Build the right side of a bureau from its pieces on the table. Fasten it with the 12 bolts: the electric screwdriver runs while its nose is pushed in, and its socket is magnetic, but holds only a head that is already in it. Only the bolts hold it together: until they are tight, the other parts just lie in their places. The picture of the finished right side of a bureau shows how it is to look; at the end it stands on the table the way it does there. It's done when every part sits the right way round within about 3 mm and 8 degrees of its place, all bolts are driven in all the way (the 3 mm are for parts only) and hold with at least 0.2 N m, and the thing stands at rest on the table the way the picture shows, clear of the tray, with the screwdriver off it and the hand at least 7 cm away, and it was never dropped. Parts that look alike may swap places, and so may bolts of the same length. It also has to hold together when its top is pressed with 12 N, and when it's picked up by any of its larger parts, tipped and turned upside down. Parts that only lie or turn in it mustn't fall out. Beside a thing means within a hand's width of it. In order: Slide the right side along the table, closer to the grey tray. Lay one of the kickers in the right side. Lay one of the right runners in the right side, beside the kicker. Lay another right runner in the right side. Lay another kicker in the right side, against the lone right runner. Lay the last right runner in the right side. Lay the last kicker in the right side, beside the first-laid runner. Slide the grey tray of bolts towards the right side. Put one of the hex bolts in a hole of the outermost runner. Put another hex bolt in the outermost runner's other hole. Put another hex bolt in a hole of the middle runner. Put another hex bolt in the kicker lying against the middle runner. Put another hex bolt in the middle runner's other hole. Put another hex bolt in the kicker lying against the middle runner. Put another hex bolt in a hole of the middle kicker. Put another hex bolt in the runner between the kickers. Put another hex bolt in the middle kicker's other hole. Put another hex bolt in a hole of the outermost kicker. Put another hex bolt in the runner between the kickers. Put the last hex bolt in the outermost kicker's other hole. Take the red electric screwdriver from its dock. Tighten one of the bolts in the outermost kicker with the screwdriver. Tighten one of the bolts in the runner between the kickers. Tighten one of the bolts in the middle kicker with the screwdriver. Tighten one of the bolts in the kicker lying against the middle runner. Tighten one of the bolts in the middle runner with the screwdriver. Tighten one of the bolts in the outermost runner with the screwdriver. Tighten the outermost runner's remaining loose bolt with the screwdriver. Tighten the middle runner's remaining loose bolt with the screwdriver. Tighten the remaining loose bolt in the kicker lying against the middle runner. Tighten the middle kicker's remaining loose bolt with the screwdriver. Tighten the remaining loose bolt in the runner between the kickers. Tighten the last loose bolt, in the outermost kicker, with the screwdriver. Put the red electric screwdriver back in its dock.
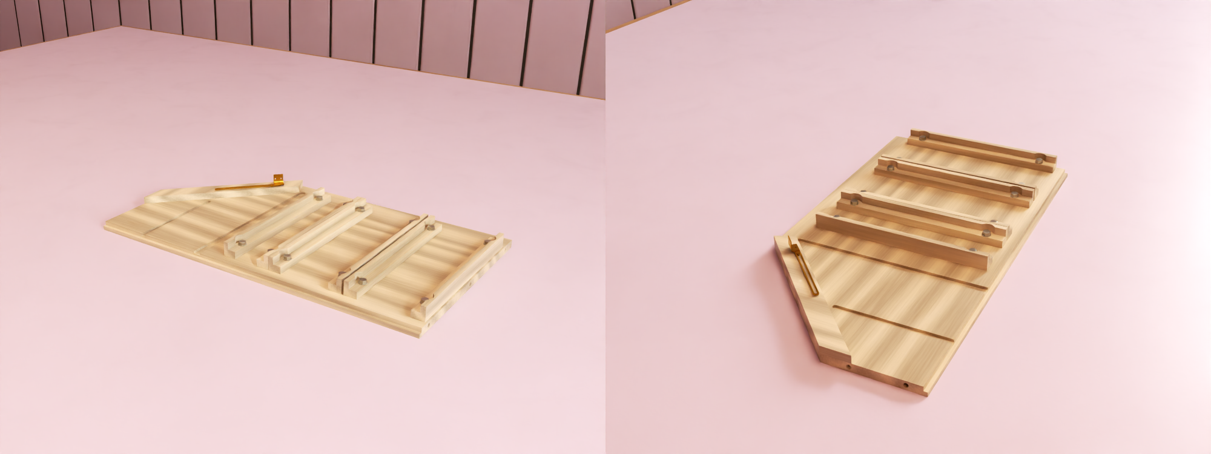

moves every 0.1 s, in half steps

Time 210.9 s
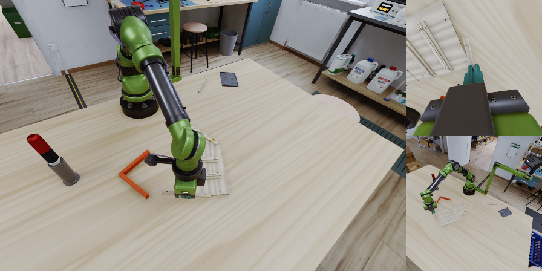C549 R501631307500600499498499400003e463542368

R582526540500476500500
R564530534498480500500
R536530520498488500500
R514522509
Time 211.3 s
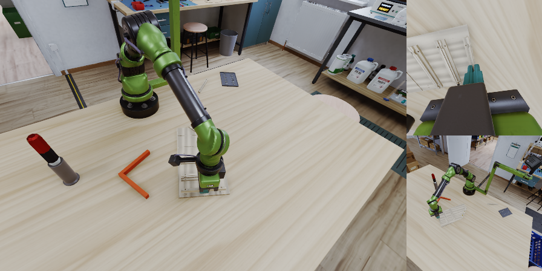C549 R512637313499600498510498400003e469545369

hold
R500502500
hold
hold
R500500500
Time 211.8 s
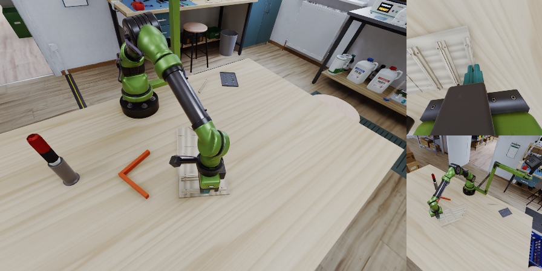C549 R513638313499600498509498400003e470546369

hold
hold
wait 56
R500510500502498500500
R500520500
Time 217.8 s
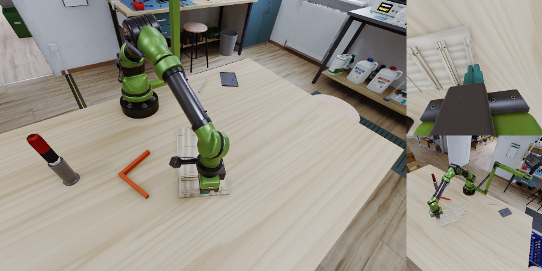C549 R513640313500600499510499401003e470546368

R500522500502500500500
R500518500
R500514500
R500512500500500500515
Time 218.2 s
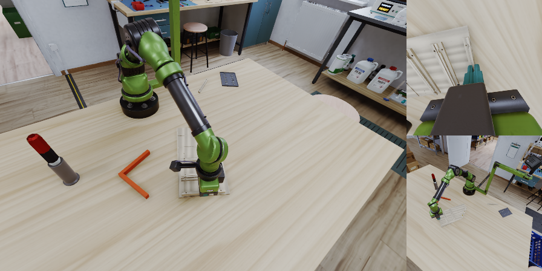C549 R513643313500600500510500400003e470548367

R498508500500500500508
R500502500
hold
hold
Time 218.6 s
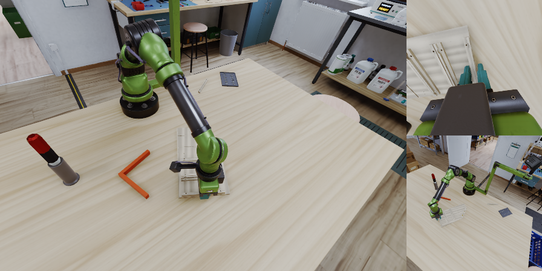C549 R513644313500600500510500400018e470548367

hold
hold
hold
hold
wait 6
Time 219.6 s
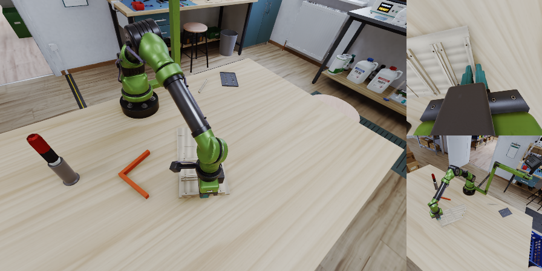C549 R513644313500600500510500400011e470548367

R500496500500500500506
R500488500
R500480500500500500524
R500476500
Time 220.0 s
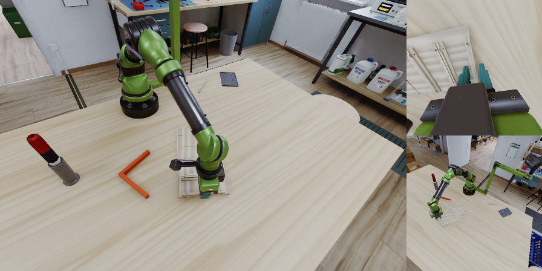C549 R513641314500600500510500400031e470547367

R500478500500500500527
R500482500
R498488500
R500492500
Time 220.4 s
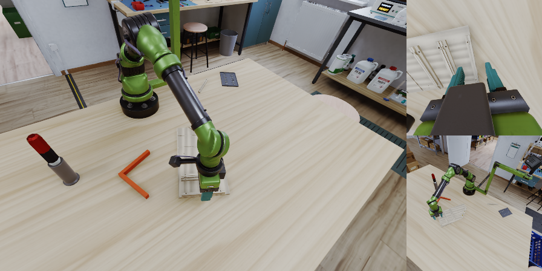C549 R513637314500600500510500400051e469546368

R500498500
hold
hold
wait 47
R503496512500496500500
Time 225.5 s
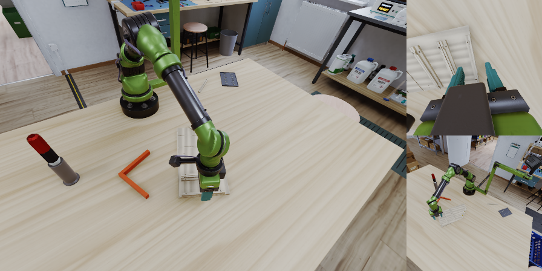C549 R513637314500600500510500401051e469546368

R507490529500492500500
R515484554500486500500
R519476578502482500500
R522474591502478500500
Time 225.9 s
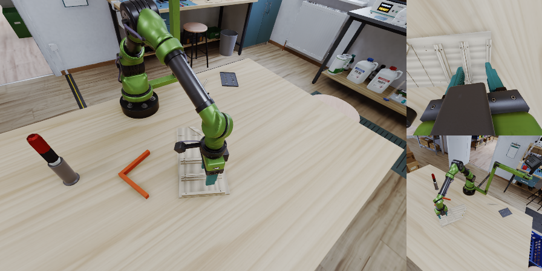C549 R515634325500600500520500402051e468539374

R523476597500476500500
R524480601500476500500
R524482601500476500500
R524486601500478502500
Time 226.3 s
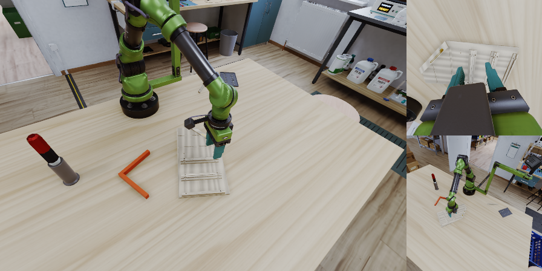C549 R521629349500600499539499408051e467531385

R523490604502478501500
R521492604502478500500
R520492602500480500500
R518494603500480500500
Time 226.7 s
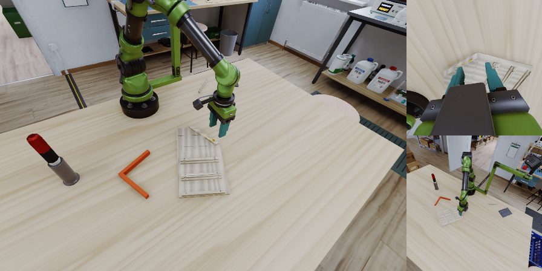C549 R525627368500600499551499414051e466526395

R516494603502480500500
R514494603502482500500
R512496604500482502500
R510496604500482502500
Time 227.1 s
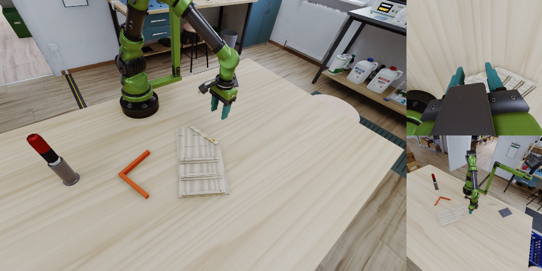C549 R528626394500600499564500424051e466523403

R506498603502482500500
R500500605502482500500
R496500606500482500500
R494502604500482500500
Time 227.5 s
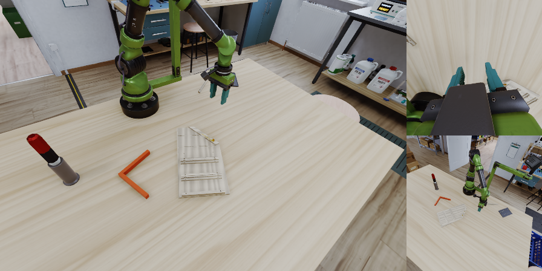C549 R528626417500600499574500433051e467522409

R492504605502482500500
R488504604502482500500
R483504603500480500500
R479506602500480500500
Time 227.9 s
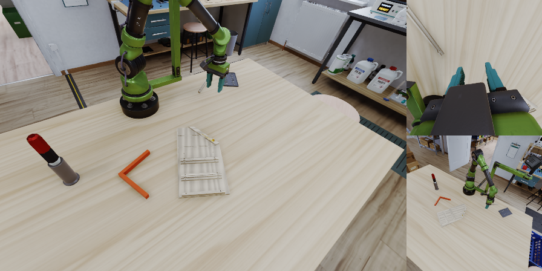C549 R525627439500600500583500444051e468522415

R475508603502480500500
R473510601502480500500
R468514600500480500500
R467516596500480500500
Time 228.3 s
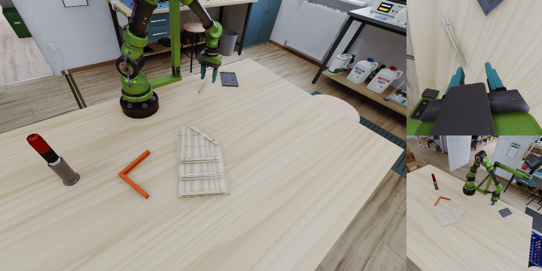C549 R519629461500600499591499458051e472523421

R470520589502480501500
R478524565502484501500
R488528534500492500500e529516510
R495522512
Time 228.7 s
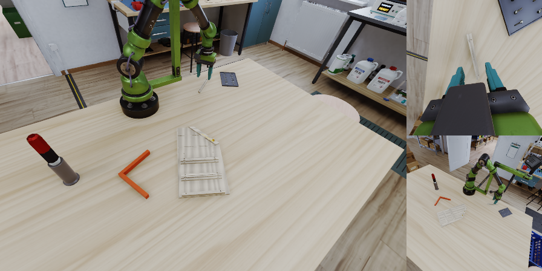C549 R514635473500600500594500466051e478526426

R499510502
hold
hold
hold
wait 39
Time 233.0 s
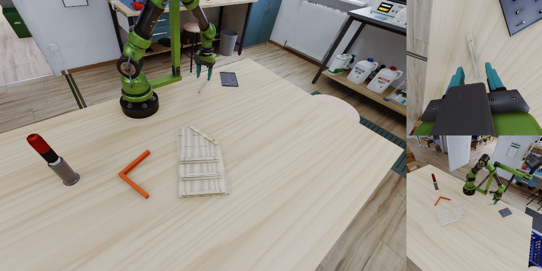C549 R514635473500600500594500466051e479527426

R500504500500500500483
R498514500
R496524501500500500465
R498530500
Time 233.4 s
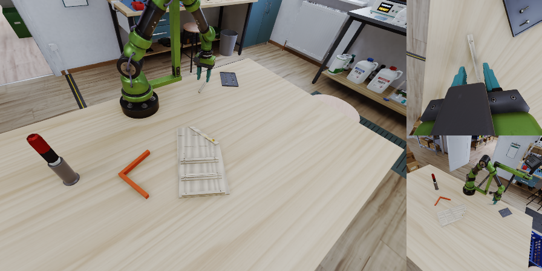C549 R514639473500600500594500466034e481528426

R498530500500500500473e526518496
R500528500
R500524500e521516495
R500518500
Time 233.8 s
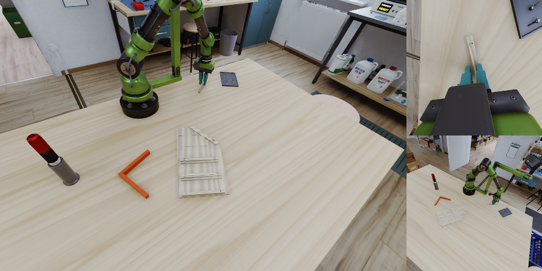C549 R514645473500600500594500466014e486532426

R500512500
Re507506494
R500502500
hold
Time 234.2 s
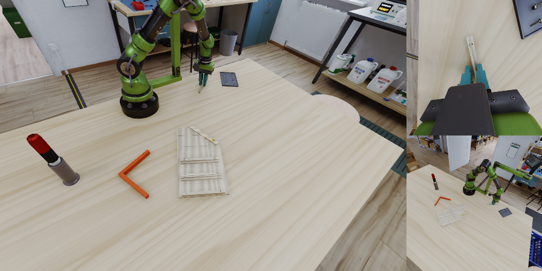C549 R514646473500600500594500466014e488533425

R500500500500500500486
hold
hold
hold
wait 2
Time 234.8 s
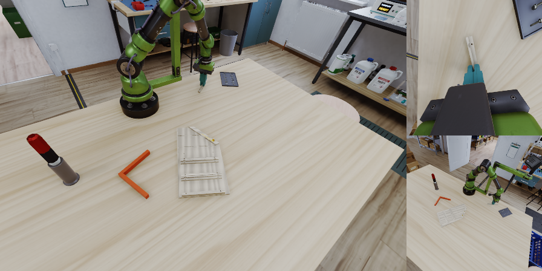C549 R514646473500600500594500466003e488533425

hold
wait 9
R500494500
R501478498
R505460486500504500500
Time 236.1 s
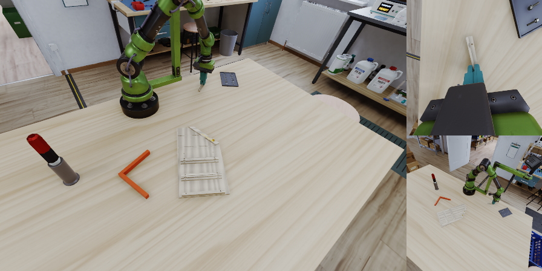C549 R514643472500600500594500466003e487532425

R508450463500512500500
R512450439500518500500
R516458420500524500500
R519466407500528500500
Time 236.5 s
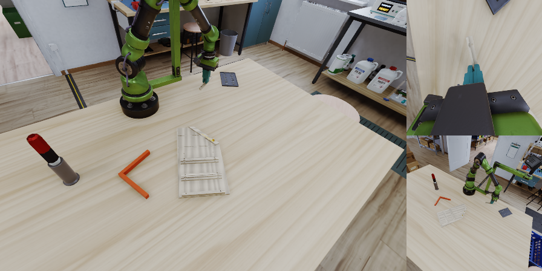C549 R517633458500600500588500452003e477525418

R518476401500528500500
R515482400498528500500
R513488398499528502500
R510490397500528500500
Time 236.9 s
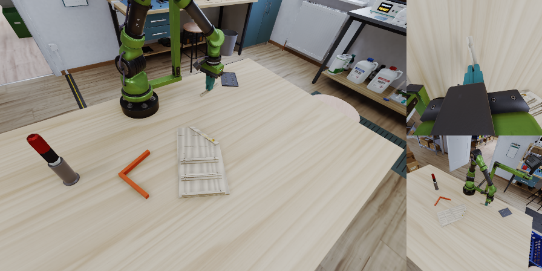C549 R520629439500600500577500437003e467522412

R506492398500526500500
R502494397498526500500
R498496396498526500500
R494496397500526500500
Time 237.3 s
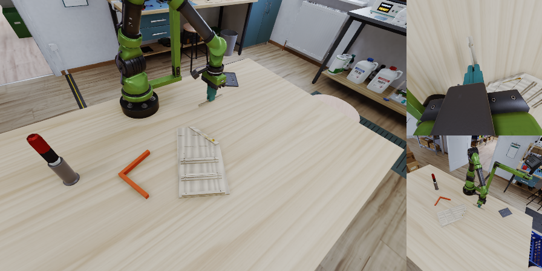C549 R521628414500600500561500421003e462521408

R492498397500526500500
R488500396498526500500
R484502397498526500500
R480504400498526500500
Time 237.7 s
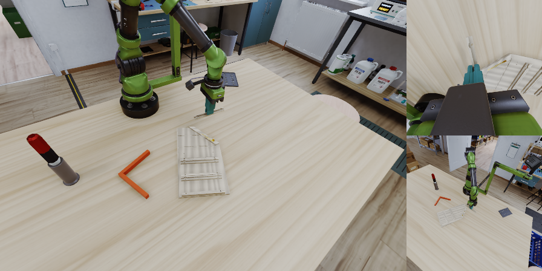C549 R518628391500600500544500410003e459521403

R476508401500526500500
R474512401500528500500
R472516402498530500500
R473520404498530500500
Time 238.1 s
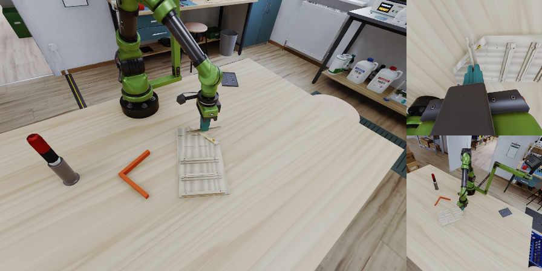C549 R512631370500600500524500403003e459523396

R473528412500528500500
R477532427500522500500
R486530458498514500500
R494524483
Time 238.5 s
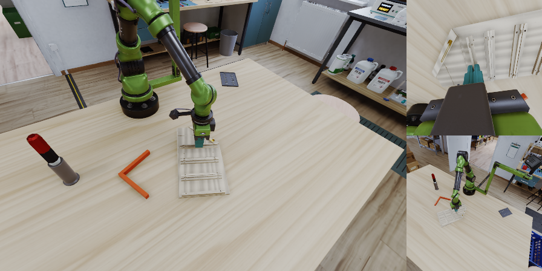C549 R508637357500600500510500401003e460527388

R499512496
hold
hold
hold
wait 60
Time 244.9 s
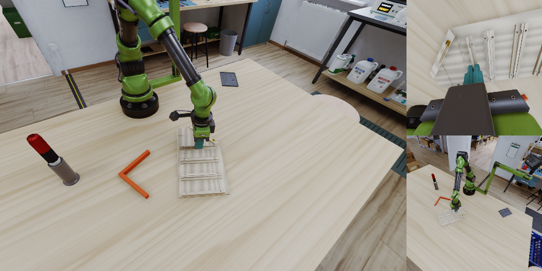C549 R508638357500600500510500401003e460527387

R502506500500502500500
R502516500
R502522500
R500520500
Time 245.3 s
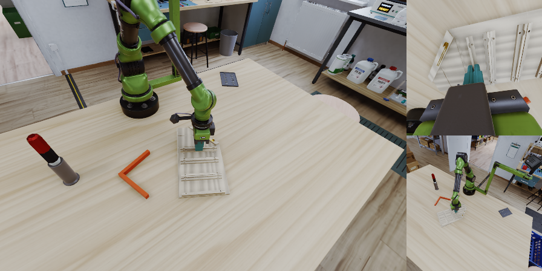C549 R508641357500600500509500400003e462529386

R498516500
R499512502
R500508502500500500515
R500504500500500500508
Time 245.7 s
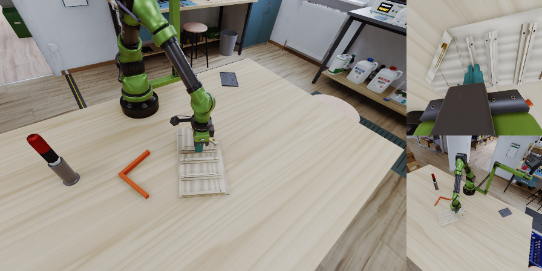C549 R508644357500600500509500400003e463530384

hold
hold
hold
hold
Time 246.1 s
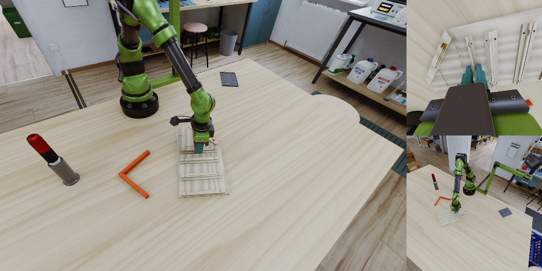C549 R508644357500600500510500400011e463530384

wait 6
R500498500500500500506
R500490500
R500482500500500500524
R500478500
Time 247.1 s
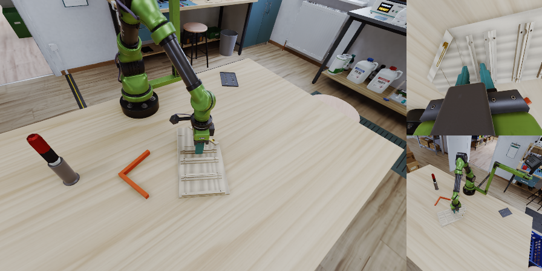C549 R508641357500600500510500400035e462529385

R502478500500500500522
R500480500
R500484500
hold
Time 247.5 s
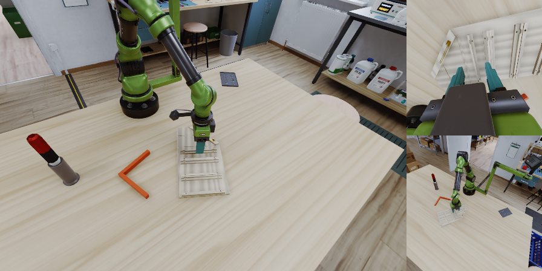C549 R508637357500600500509500400050e460527388

R500498500
hold
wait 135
R503498503500498500503
R510494518500492500500
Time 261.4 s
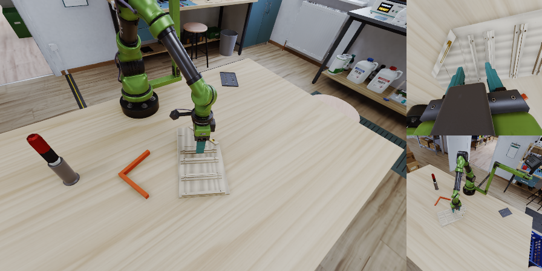C549 R509637358500600500511500401050e460527388

R523488536500486500495
R534480558500478500500
R544476574500472500489
R547478583500468500500
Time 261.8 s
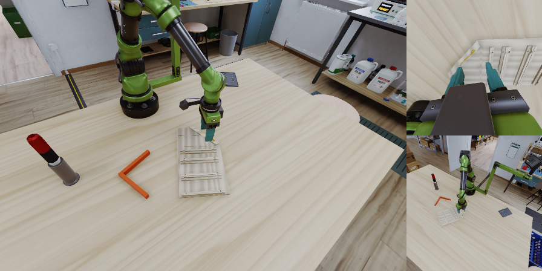C549 R517633371500600500528500404045e462525393

R546482588500468500486
R544486590500470500500
R542488591502470500496
R540490591502470500500
